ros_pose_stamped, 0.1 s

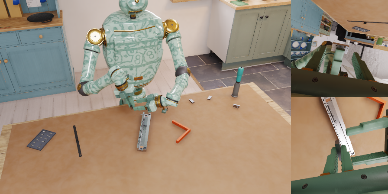R 439 -112 198, 16 31 -94, 47 81 35, 9. L 454 -82 203, -47 -81 -34, 87 -50 -2, 59. Base. Camera 1578 -330 1108, -78 21 -60, 27 96 -1
right_pose: {position: {x: 0.4391, y: -0.1119, z: 0.1978}, orientation: {x: 0.255, y: 0.951, z: 0.173, w: 0.035}}
right_gripper: {position: 0.0088}
left_pose: {position: {x: 0.4544, y: -0.0821, z: 0.2028}, orientation: {x: 0.707, y: 0.416, z: -0.499, w: 0.281}}
left_gripper: {position: 0.0587}
base: {forward: 0.0000, left: 0.0000, turn_left: 0.000}

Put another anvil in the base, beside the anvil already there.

right_pose: {position: {x: 0.4391, y: -0.1119, z: 0.1979}, orientation: {x: 0.255, y: 0.951, z: 0.173, w: 0.035}}
right_gripper: {position: 0.0058}
left_pose: {position: {x: 0.4510, y: -0.0892, z: 0.1993}, orientation: {x: 0.707, y: 0.416, z: -0.498, w: 0.281}}
left_gripper: {position: 0.0514}
